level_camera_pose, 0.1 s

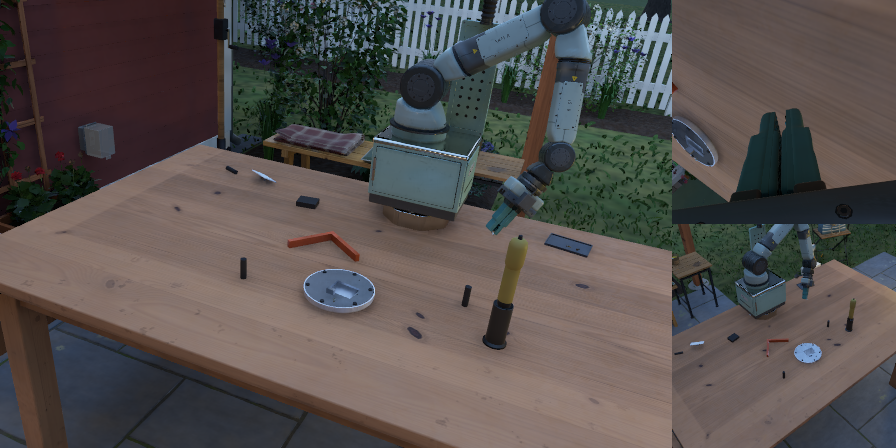R 441 601 1279, -55 83 -13, 84 55 -2, 6. Camera 696, 4 44 90, 100 -8 0
R610650570445583487584555498006

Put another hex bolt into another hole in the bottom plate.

R597650563436576485572565524000
